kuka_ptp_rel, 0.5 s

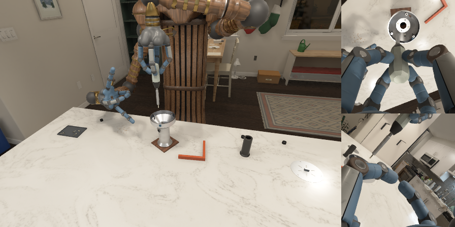R joints 88 22 -76 107 121 -71 17, 621 -210 1028, 34 91 23, 94 -35 0, 9, tips 0 -14 162, 146 0 158, 0 14 162, -146 0 157. L joints 21 103 -77 99 102 -99 -6, 625 -38 1173, 5 -2 -100, -8 100 -2, 27, tips 0 23 177, 21 -2 176, -4 -24 177, -25 3 178. Torso joints 290. Base. Camera 1384 189 1434, -83 -18 -53, -19 98 -5

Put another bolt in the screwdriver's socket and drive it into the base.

R: PTP_REL {A1 0.14, A2 0.46, A3 -0.42, A4 0.10, A5 0.40, A6 0.44, A7 -0.08}
R: GRIP(8.8)
L: PTP_REL {A1 4.94, A2 -4.47, A3 -2.97, A4 5.35, A5 -4.11, A6 3.29, A7 -4.38}
L: GRIP(11.8)
SET_torso({t1 -1.5})
